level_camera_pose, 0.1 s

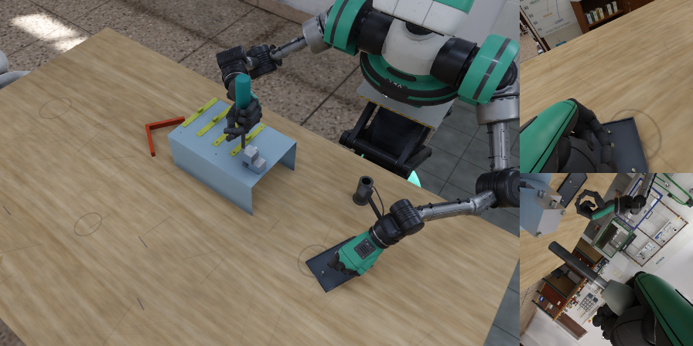R -72 701 667, -45 11 -88, 89 16 -44, 0, tips 15 51 120, 23 45 124, 5 36 118, -10 39 72, -22 38 69. L 189 974 494, -23 94 25, 74 0 67, 0, tips 18 -39 106, 19 -52 108, 7 -44 67, -10 -41 60, -22 -41 54. Base. Camera 1013, -1 78 62, 100 1 0
R482675417455511412589516456000t500500500i500500500m500500500r500500500l500500500 L547743373477594525574500567000t500500500i500500500m500500500r500500500l500500500 B500500500

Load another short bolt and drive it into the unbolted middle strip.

Rt514525484i491476485m499495496r500501494l502502491 L551737379464586537574502568000t500498499i500502499
